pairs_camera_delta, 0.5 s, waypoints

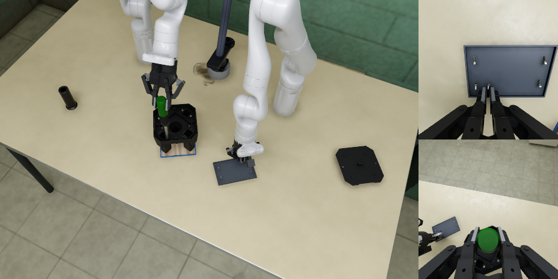R -147 -118 1124, -13 88 46, -97 -20 12, 31. L 123 65 1358, 0 53 85, -98 18 -12, 6. Camera 1987, 1 -52 -85

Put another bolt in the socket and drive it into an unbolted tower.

R: position x=-1 y=+4 z=+7 rotation rx=-0.1 ry=+0.2 rz=-0.2 grip=-31 | L: position x=+0 y=+0 z=+0 grip=+2
